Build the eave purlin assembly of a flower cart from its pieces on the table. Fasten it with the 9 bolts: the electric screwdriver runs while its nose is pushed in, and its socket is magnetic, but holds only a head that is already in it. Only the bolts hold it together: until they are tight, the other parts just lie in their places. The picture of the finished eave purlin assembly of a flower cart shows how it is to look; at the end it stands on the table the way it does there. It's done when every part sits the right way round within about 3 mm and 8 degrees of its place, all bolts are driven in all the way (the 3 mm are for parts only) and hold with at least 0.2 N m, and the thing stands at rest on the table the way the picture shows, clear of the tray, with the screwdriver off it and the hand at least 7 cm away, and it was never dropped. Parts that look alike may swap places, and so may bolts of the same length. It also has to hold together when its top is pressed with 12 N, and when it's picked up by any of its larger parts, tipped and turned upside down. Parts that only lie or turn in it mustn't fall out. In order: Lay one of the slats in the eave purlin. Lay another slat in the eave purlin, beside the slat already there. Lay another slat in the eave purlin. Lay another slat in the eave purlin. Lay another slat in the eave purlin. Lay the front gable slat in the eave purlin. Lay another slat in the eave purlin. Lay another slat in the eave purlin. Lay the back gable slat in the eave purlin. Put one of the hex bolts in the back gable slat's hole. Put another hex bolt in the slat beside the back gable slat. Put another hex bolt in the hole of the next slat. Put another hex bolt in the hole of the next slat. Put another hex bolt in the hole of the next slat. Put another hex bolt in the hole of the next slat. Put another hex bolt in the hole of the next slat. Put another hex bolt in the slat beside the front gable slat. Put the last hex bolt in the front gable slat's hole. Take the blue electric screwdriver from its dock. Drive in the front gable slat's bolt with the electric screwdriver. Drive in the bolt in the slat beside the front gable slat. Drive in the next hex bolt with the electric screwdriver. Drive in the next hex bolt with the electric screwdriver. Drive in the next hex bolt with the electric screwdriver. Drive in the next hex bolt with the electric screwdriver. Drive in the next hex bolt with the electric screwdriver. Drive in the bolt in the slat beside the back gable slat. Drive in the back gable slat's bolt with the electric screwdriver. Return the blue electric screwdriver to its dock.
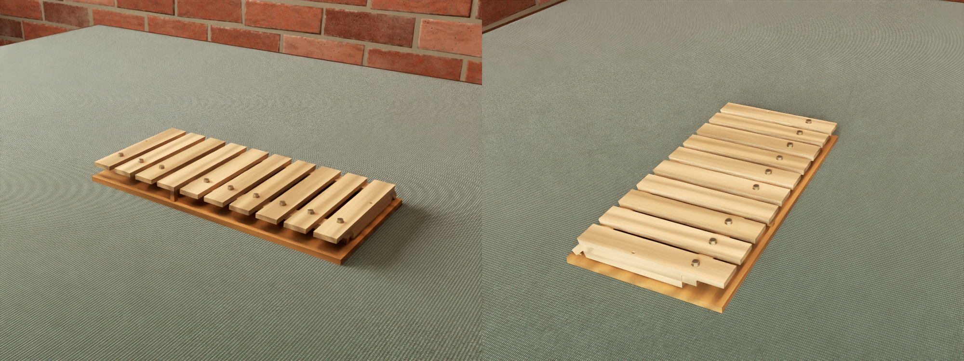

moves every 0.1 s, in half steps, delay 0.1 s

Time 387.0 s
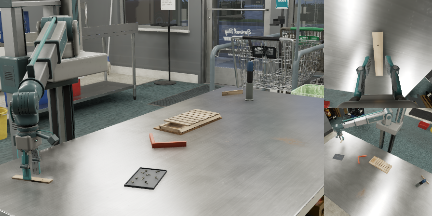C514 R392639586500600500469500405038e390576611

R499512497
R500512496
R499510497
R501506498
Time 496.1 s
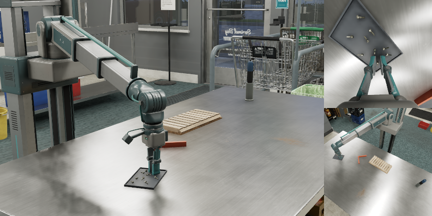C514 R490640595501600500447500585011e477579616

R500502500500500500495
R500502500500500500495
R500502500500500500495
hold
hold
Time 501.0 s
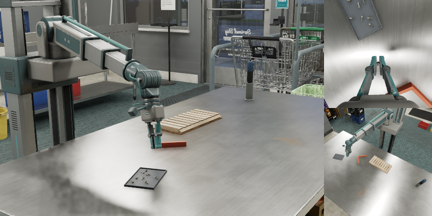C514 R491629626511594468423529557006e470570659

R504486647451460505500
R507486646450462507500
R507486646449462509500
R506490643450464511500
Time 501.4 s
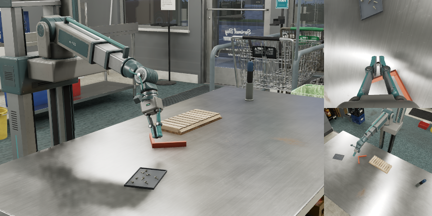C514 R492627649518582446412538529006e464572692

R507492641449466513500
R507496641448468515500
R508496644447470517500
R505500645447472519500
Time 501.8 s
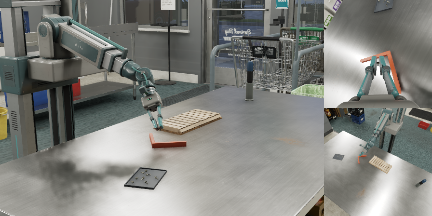C514 R493625672524566429407536501006e460577721

R505500645446474520500
R506504643445476522500
R506506643445478522500
R507512637447482523500
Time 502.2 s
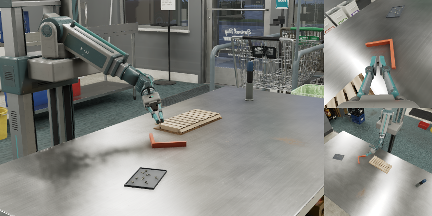C514 R494626696529545416405521479006e457586747

R506514625451486523500
R507516605457490519500
R504516584465494516500
R502514559476496513500
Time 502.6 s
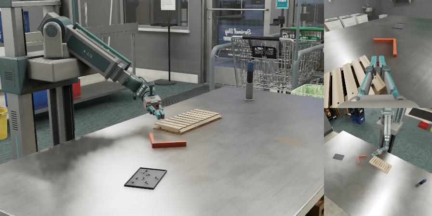C514 R495628716532525409405503468006e456597768

R501514534485498508500
R499512515
hold
hold
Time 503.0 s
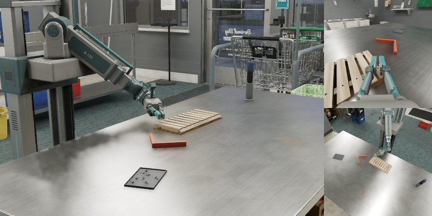C514 R495630722533518407406496466006e457604775

hold
hold
hold
R500500500499500502500
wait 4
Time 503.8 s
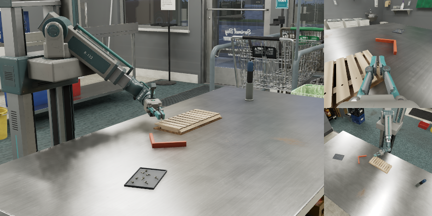C514 R495630722532518407406495466006e457604775

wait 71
R501504498
R501508498
R503512499
R503512499
R503510499
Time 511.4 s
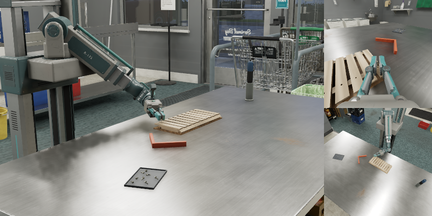C514 R495631722532518407406495466006e457605775

R502508501
R502508501
hold
R500506500
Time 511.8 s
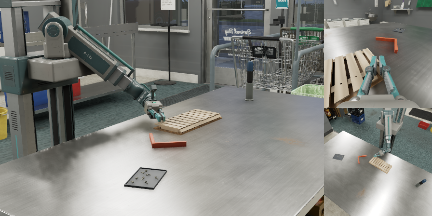C514 R495633722532518407406495466006e458606775

R500506500
R500508500
R500500500
hold
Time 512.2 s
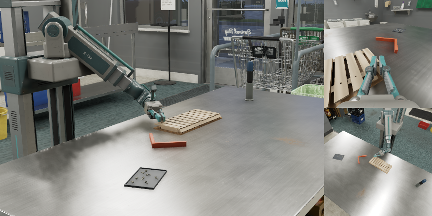C514 R495633722532517407406495466006e458607775

hold
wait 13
R498500499
R499500497
hold
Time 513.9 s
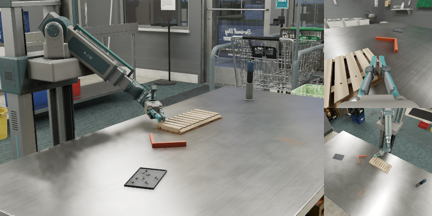C514 R495633722532518407406495466006e458607775

hold
R500504500
hold
R500506500
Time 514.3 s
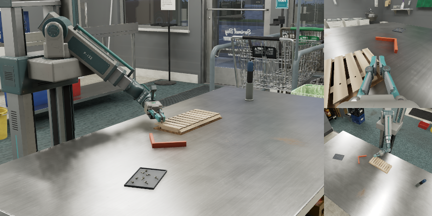C514 R495633722532518407406495466006e458607775

R502506501
R502506501
R500506500
hold
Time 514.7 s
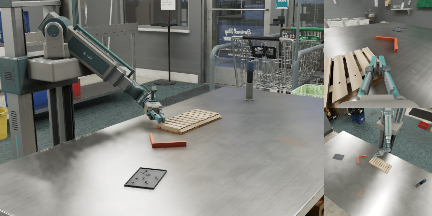C514 R495634722532518407406495466006e458607775

R501504498
R501502498500500500508
hold
hold
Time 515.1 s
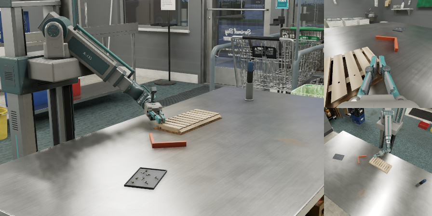C514 R495635722532518407406495466006e458608775

hold
hold
hold
hold
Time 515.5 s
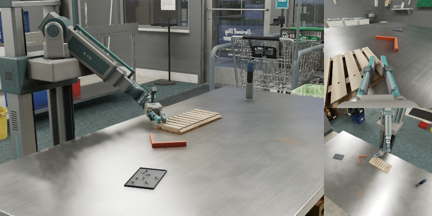C514 R495635721532518407406495466014e458608774

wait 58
R500498500
R501486498501500498500
R503470495504502497500
R501456470514504485500
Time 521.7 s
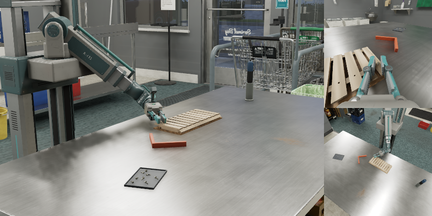C514 R495634721532518407406495466014e458608774

R501450438529508472500
R496454403542514458500
R494462384551520449500
R493474372556526445500
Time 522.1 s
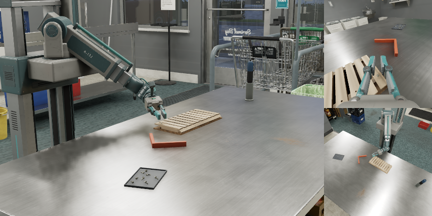C514 R496627714531526409405510470014e458598768

R494484370557530443497
R496492371558534444500
R497496374558536446500
R497496374557540447500
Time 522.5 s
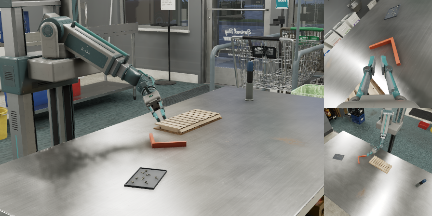C514 R495624693528545415411544494014e458586748

R495494373556544449500
R495494373555548451500
R495494373553550455500
R497496374551554458500
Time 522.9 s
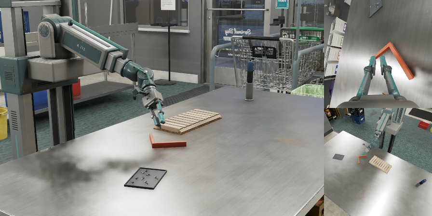C514 R494623673525563426429564531011e460578727

R499498373551556460500
R499498373551560465500
R498498372550562466500
R494500370550564471500
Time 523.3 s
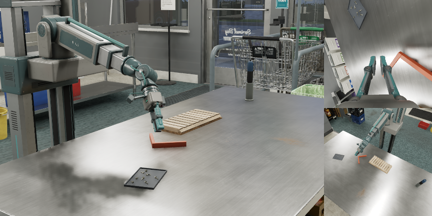C514 R493623652520577440460563567011e464572702

R492504369549566473500
R492504365547568476500
R496504362545570480500
R497504360544572483500
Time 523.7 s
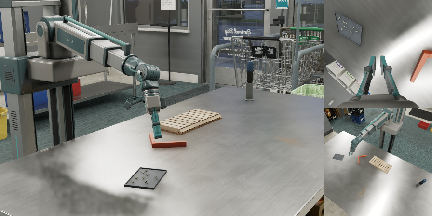C514 R492623631514589457497544590011e468567674

R497506365544572488500
R495508369542574491500
R494508375540574495500
R494512384538572499500
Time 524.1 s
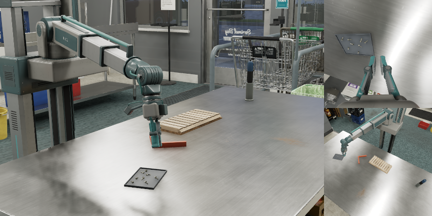C514 R492624609508597475537520591011e472565644

R497514392535568501500
R501518407527558504500
R503518421522546504500
R505518444513532504500
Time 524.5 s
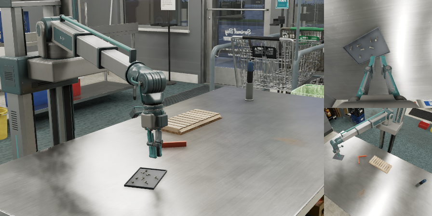C514 R491626591502600493569503572011e477566616

R503516466510520503500
R502512483
hold
hold
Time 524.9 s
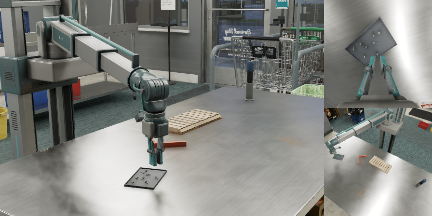C514 R492629584500600500579500561011e479568605

hold
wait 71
R496508503
R492520507
R488536510500502500500
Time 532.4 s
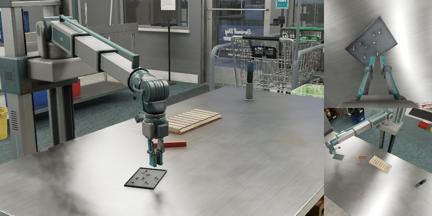C514 R492629584500600500579500561011e479569605

R488546510
R491550509
R495544506
R498532504
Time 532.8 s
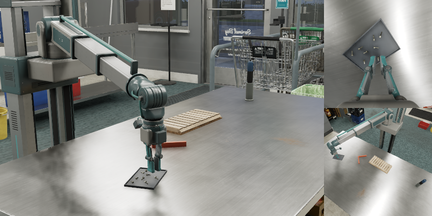C514 R490636585500600500580500560011e477574606

R500522500
hold
hold
R500502500
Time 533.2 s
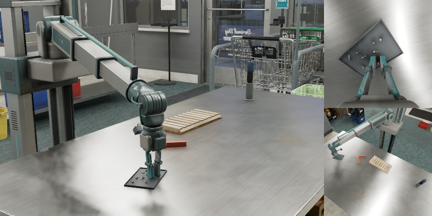C514 R490640586500600500580500560011e477578607

hold
R500500500500500500489
R500500500
hold
hold
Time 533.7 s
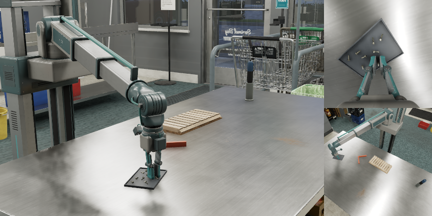C514 R490640586500600500580500560007e477579607

hold
hold
hold
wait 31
R502486501
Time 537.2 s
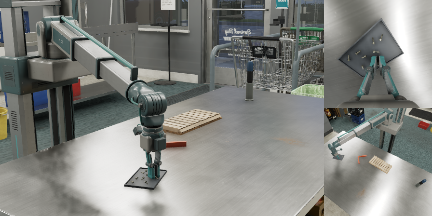C514 R490640586500600500580500560006e477579607

R503472504498498499500
R506456529490482497500
R506450561483464494500
R507454595472444493500
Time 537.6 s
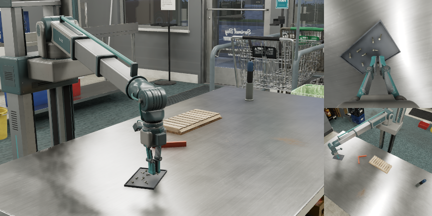C514 R490636588501600498577501564006e477575608

R508462617467432495500
R509472629462426497500
R507478632460424500500
R508482635458424504500
